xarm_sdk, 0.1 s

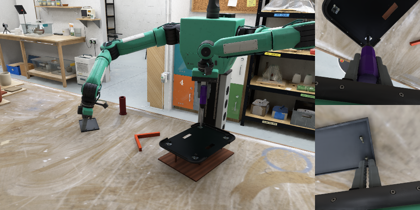R 694 -442 21, 20 -16 -97, 63 77 0, 6. L 489 136 250, -5 -1 -100, 29 -96 0, 29. Base. Camera 1539 510 650, -80 -47 -38, -51 86 1
right.set_servo_cartesian([694.3, -442.4, 21.3, -179.8, 14.9, 140.8])
right.set_gripper_position(45)
left.set_servo_cartesian([488.7, 136.1, 250.0, -179.8, 2.7, 17.0])
left.set_gripper_position(221)
base.move(0.0, 0.0, 0.0)

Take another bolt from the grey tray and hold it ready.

right.set_servo_cartesian([694.0, -442.4, 17.2, -179.8, 14.9, 140.8])
right.set_gripper_position(61)
left.set_servo_cartesian([488.0, 136.3, 249.1, -180.0, 2.5, 17.0])
left.set_gripper_position(0)
base.move(0.0, 0.1, 0.0)
